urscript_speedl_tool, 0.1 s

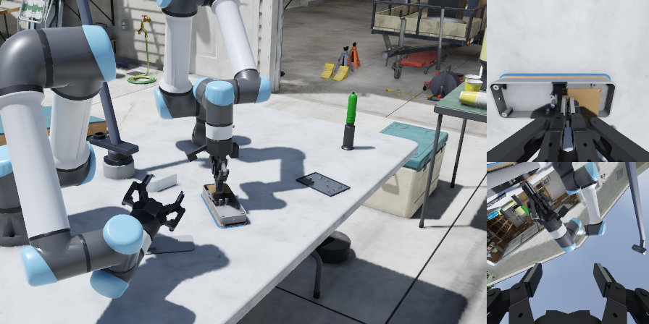R -176 586 1183, 30 -34 89, -88 -46 12, 77. L -54 689 1431, 0 100 1, -31 -1 95, 3. Camera 758, 1 40 92, 100 -2 0

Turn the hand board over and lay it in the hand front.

speedl(in_tool([0.000, 0.000, 0.000, 0.00, 0.00, 0.00]), a=5) # right
rq_move(26) # right
speedl(in_tool([-0.001, 0.001, 0.050, 0.00, 0.00, 0.00]), a=5) # left
rq_move(255) # left
